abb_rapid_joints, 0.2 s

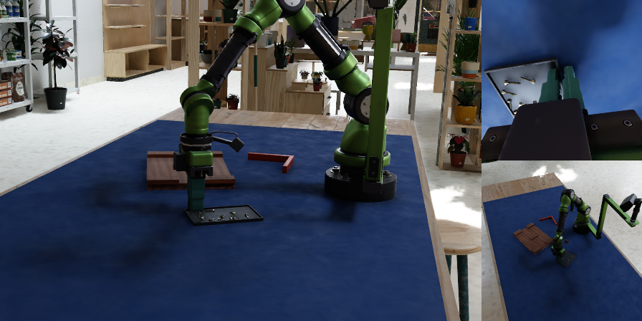R joints -21 37 20 105 -31 48 8, 338 253 15, 0 0 -100, 50 -86 0, 10. Camera -34 1545 434, 20 -95 -23, -98 -21 2
MoveAbsJ [-20.7,36.9,20.3,105.0,-30.7,47.8,8.3], vmax, fine, tool0;
g_MoveTo 9.6;

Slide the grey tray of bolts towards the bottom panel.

MoveAbsJ [-20.9,37.0,20.2,105.3,-31.0,47.6,8.3], vmax, fine, tool0;
g_MoveTo 17.9;
